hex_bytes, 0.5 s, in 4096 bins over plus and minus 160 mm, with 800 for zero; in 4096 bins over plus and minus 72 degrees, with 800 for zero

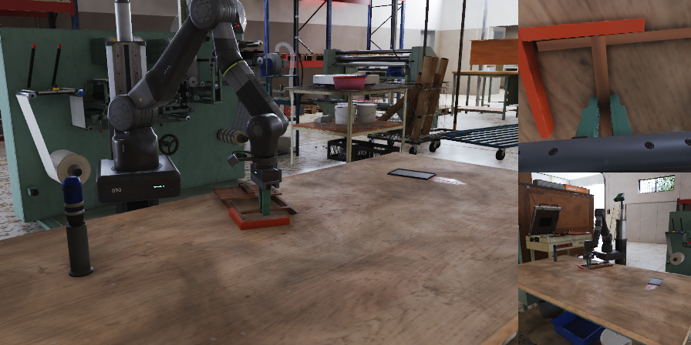R 10 400 1264, 0 100 1, -31 -1 95, 13. Base. Camera 420, 0 23 97, 100 1 0

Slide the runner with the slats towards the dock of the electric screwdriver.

800800800800800800FFF800800800
